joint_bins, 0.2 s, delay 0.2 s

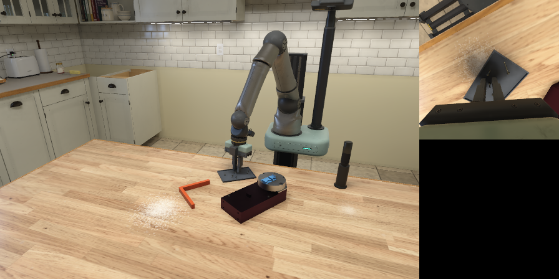R joints 17 30 -6 118 6 28 -8, 468 -167 21, 6 -2 -100, 34 94 0, 13. Torso joints 431. Base. Camera 1518 95 608, -87 -32 -38, -34 94 -2

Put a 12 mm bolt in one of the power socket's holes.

128 129 128 128 127 127 128 31 128 128 128 128
